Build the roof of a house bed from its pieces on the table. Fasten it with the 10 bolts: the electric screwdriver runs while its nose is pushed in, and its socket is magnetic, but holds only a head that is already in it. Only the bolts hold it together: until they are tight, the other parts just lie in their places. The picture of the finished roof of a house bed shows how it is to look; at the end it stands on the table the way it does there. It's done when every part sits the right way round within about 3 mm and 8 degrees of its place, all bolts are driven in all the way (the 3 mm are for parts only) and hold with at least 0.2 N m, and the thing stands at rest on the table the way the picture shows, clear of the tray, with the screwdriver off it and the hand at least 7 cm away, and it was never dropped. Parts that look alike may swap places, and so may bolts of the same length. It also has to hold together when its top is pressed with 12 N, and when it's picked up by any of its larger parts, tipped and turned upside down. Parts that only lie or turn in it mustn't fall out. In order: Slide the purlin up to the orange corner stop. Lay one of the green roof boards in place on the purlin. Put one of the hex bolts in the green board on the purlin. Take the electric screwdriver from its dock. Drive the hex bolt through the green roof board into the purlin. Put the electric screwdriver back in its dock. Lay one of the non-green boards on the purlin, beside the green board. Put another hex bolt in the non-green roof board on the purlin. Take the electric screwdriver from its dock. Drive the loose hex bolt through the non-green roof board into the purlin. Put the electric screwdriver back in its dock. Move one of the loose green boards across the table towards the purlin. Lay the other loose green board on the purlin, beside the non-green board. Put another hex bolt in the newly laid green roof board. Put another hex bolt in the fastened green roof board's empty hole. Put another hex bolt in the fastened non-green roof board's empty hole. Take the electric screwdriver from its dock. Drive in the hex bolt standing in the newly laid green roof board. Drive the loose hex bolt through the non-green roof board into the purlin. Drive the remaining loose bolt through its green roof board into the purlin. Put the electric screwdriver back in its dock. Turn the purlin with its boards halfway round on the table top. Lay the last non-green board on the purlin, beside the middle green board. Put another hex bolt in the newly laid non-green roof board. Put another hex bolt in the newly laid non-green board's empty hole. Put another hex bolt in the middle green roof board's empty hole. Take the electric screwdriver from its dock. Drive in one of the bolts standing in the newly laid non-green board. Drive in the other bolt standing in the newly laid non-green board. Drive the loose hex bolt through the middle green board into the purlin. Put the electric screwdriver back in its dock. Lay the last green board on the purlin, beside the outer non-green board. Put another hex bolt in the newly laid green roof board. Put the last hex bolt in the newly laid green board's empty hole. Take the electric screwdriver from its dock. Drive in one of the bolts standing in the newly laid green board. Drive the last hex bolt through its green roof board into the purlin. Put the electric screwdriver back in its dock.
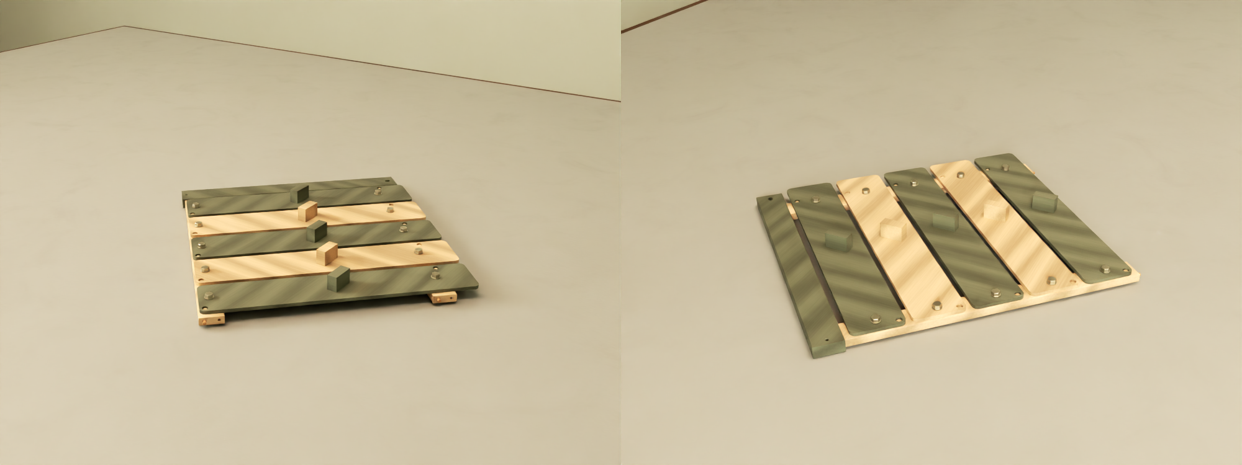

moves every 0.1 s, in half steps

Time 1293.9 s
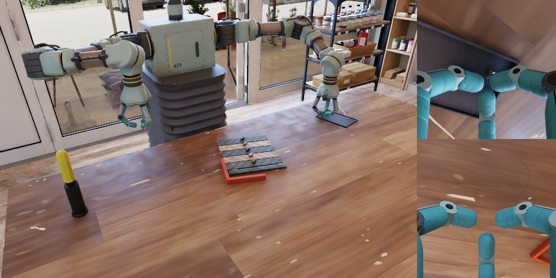C530 R439623492500600500599500515022t500481633i516509632m484509632e369568498 L627664579500600499400500496009t500513633i511494632m489494632e606579642

L496508500502494498500
L498506500
L498504500
hold
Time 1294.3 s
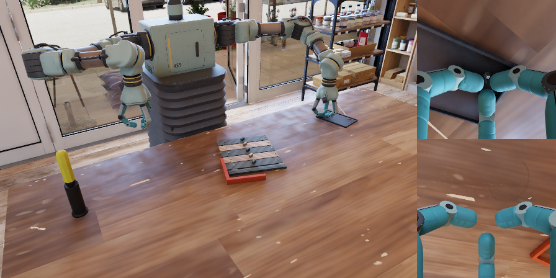C530 R439623492500600500599500515022t500481633i516509632m484509632e369568498 L627666579501600500400501493009t500513633i511494632m489494632e607580641

hold
Lt500497500i498501500m502501500
Lt500495500i496502500m504502500
L498492502t500495500m504502500
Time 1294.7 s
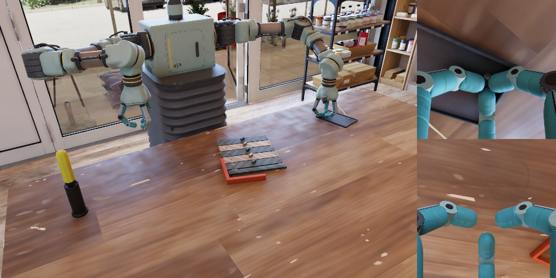C530 R439623492500600500599500515022t500481633i516509632m484509632e369568498 L627666579501600500400501493005t500510632i509495632m490495632e607580641

L498490502t500495500i496502500m504502500
L498492500t500495500i496502500m504502500
L498490500t500499499i499501499m502501499
L500484500i498502498
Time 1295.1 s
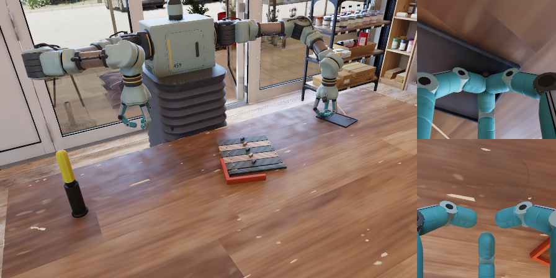C530 R439623492500600500599500515022t500481633i516509632m484509632e369568498 L627665579501600500400501493000t500507634i507495634m493496634e607579641

L500476500
L498472502t500497499i497502498m503502498
L496478502
hold
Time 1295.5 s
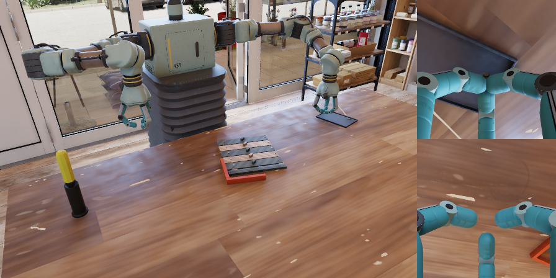C530 R439623492500600500599500515022t500481633i516509632m484509632e369568498 L627661579501600500400501493000t500507633i507496633m493496633e606579643

hold
hold
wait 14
L498490502
L498484502
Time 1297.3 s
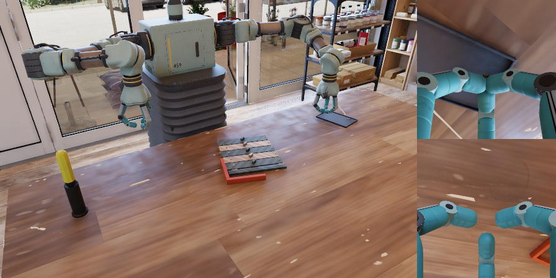C530 R439623492500600500599500515022t500481633i516509632m484509632e369568498 L626660579501600500400501493000t500507633i507495633m493496633e606579643

L494474499500502500500
L487468493500504500500
L470468483500508500500
L453474472500512500500
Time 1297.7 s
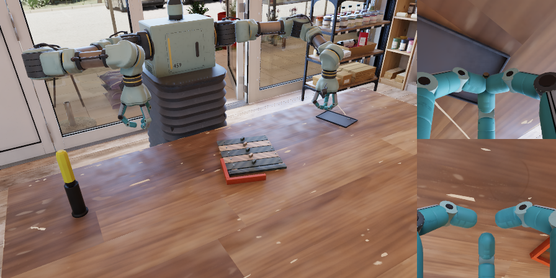C530 R439623492500600500599500515022t500481633i516509632m484509632e369568498 L624656578501600500400501496000t500507633i507495633m493496633e606578643

L430484458500518500500
L413492448500522500500
L402498443500526500500e511490441
L400500439500526500500
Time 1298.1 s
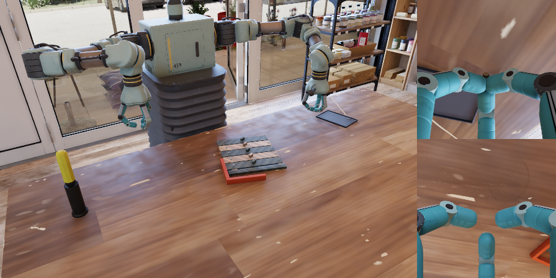C530 R439623492500600500599500515022t500481633i516509632m484509632e369568498 L610654569501600500400501509000t500507633i507495633m493496633e608577636

L400500439500526500500
L398502439500526502500
L398500439500526502500i496503497e503496407
Re502506500 L400496437500526500500
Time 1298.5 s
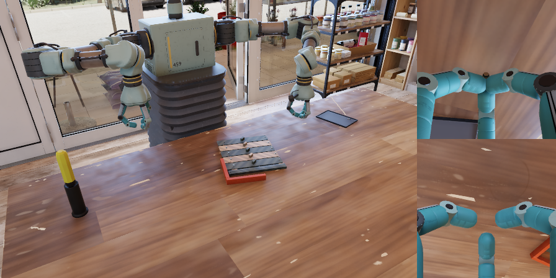C530 R439623492500600500599500515022t500481633i516509632m484509632e369567498 L591655557500600500403500526000t500507633i507495633m493496633e609576621

L400496435498526500500e494494394
L398500437500528500500
L400494439498528502500
L400502441500526502500
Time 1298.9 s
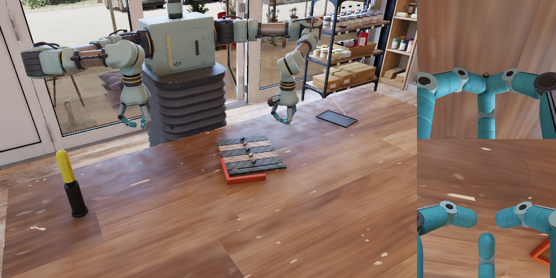C530 R439623491500600500599500515022t500481633i516509632m484509632e369567498 L574654546501600500409501541000t500507633i507496633m493496633e607575601

L402500441500526502500
L400500437500526500500
L398500437498526500500
L398500439498526500500
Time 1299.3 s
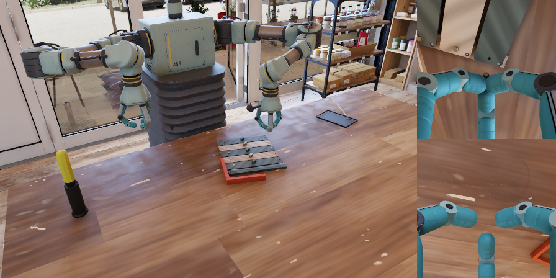C530 R439623492500600500599500515022t500481633i516509632m484509632e369567498 L553655532501600500418500558000t500507633i507496633m493496633e599576580

L400500439498526500500
L402502439500526500500
L404504443500526502500
L411504448498524502500
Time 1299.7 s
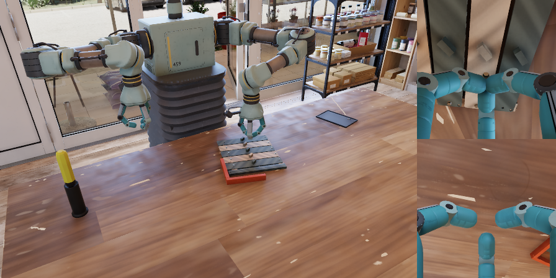C530 R439623491500600500599500515022t500481633i516509632m484509632e369567498 L534656520501600500429500571000t500507633i507496633m493496633e587577561

L428510457498520500500
L445518467498516500500
L466524481500510500500
L483524492
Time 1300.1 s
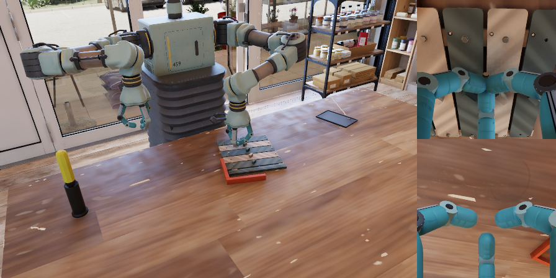C530 R439623491500600500599500515022t500481633i516509632m484509632e369567498 L523659513500600500437500578000t500507633i507496633m493496633e577580551

L494516499498502500500
L500508502
hold
hold
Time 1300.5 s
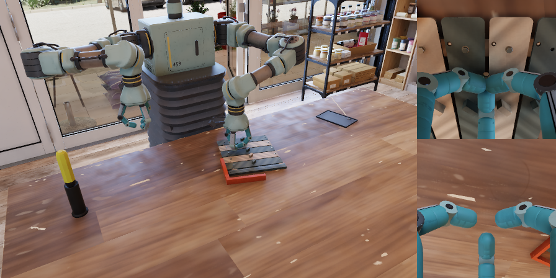C530 R439623492500600500599500515022t500481633i516509632m484509632e369567498 L522662513500600499438501579000t500507633i507496633m493496633e576581551

L500498502
hold
hold
hold
hold
hold
hold
hold
hold
hold
hold
hold
hold
hold
Lt500498499
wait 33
L500500502
L500502504
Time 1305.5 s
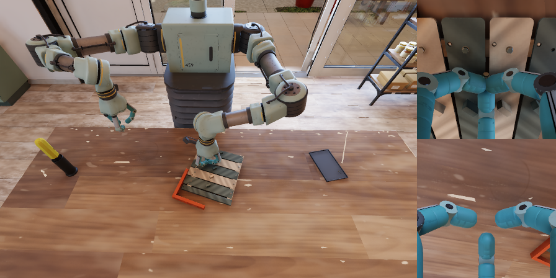C550 R415640387500600500594500467022t500481633i516509632m484509632e356583425 L498678367500600499483501599000t500507633i507496633m493496633e564598374

L502506503
L503506505501500502500
L504506502
hold
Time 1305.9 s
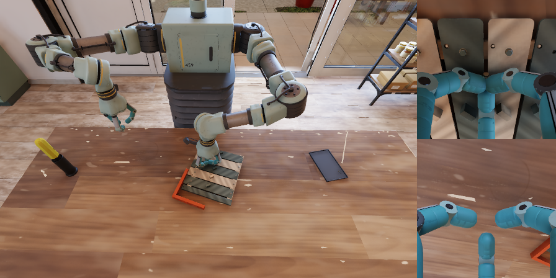C550 R415640387500600500594500467022t500481633i516509632m484509632e356583425 L498680367499600500483500599000t500507633i507496633m493496633e564599374

L504500502t500499499i498501498m502501499
L502500503t500499500i499500500m501500500
Lt500501500i501499500m499499500
Lt500503500i503499500m497499500
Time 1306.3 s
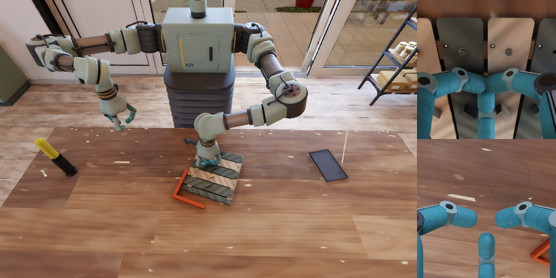C550 R415640387500600500594500467022t500481633i516509632m484509632e356583425 L498680367499600500483500599000t500507633i507495633m493495633e565599375

Lt500504500m498499500
Li502499500
hold
Lt500502500
